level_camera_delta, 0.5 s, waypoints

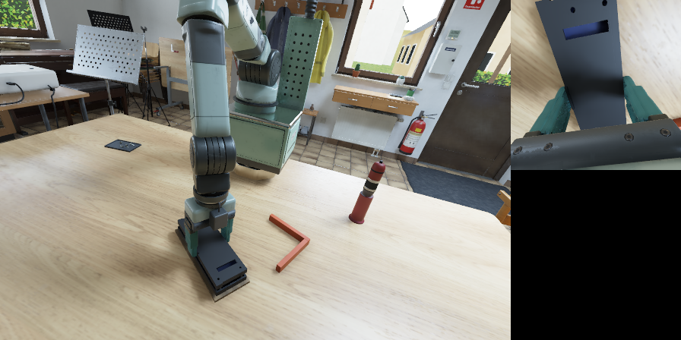R -56 414 384, 0 100 0, 81 0 59, 72. Camera 458, 6 49 87, 99 -12 0

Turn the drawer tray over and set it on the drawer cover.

R500503500500499500494
